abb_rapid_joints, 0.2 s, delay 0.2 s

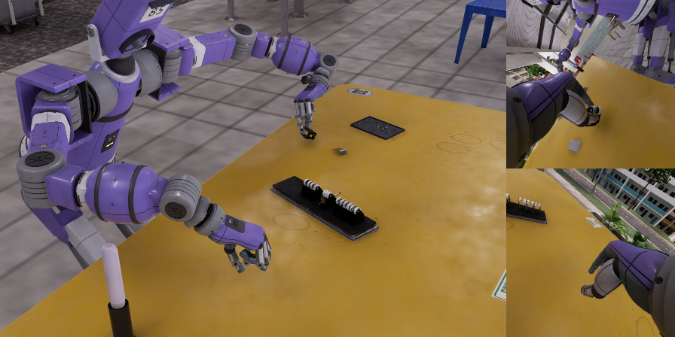R joints 120 53 -86 76 100 -47 -11, 668 -254 101, 6 13 -99, 87 49 11, 17, tips 15 24 125, 15 70 125, 6 43 74, -10 40 66. L joints 107 85 -94 59 156 -97 -135, 389 479 51, 23 -40 -89, 13 92 -38, 5, tips 15 -33 124, 15 -62 125, 7 -45 63, -10 -43 56. Torso joints 293. Base. Camera 1268 -1135 905, -49 73 -48, 84 54 -3
T_ROB_R: MoveAbsJ [120.4,53.4,-86.3,75.7,99.6,-47.2,-10.6], vmax, fine, tool0;
T_ROB_R: g_MoveTo 17.0;
T_ROB_R: Set_thumb [15.2,24.5,124.7];
T_ROB_R: Set_index [15.0,69.7,125.2];
T_ROB_R: Set_middle [6.4,43.4,74.0];
T_ROB_R: Set_ring [-9.9,40.2,65.7];
T_ROB_L: MoveAbsJ [106.8,85.0,-94.0,59.4,156.4,-97.3,-134.6], vmax, fine, tool0;
T_ROB_L: g_MoveTo 5.3;
T_ROB_L: Set_thumb [15.2,-33.0,124.3];
T_ROB_L: Set_index [15.4,-61.8,125.2];
T_ROB_L: Set_middle [6.9,-45.0,62.8];
T_ROB_L: Set_ring [-10.0,-42.9,55.8];
Set_torso [293.1];
Set_base [0.0,0.0,0.0];

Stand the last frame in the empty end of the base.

T_ROB_R: MoveAbsJ [120.3,53.3,-86.3,75.7,99.7,-47.3,-10.7], vmax, fine, tool0;
T_ROB_R: g_MoveTo 16.6;
T_ROB_R: Set_thumb [15.4,24.7,124.7];
T_ROB_R: Set_index [14.9,69.4,125.1];
T_ROB_R: Set_middle [6.4,43.5,73.9];
T_ROB_R: Set_ring [-9.9,40.2,65.8];
T_ROB_L: MoveAbsJ [98.2,82.8,-88.2,55.7,165.3,-95.8,-124.3], vmax, fine, tool0;
T_ROB_L: g_MoveTo 0.0;
T_ROB_L: Set_thumb [16.0,-42.1,121.6];
T_ROB_L: Set_index [16.4,-53.8,122.9];
T_ROB_L: Set_middle [6.9,-45.0,62.7];
T_ROB_L: Set_ring [-9.9,-42.0,56.4];
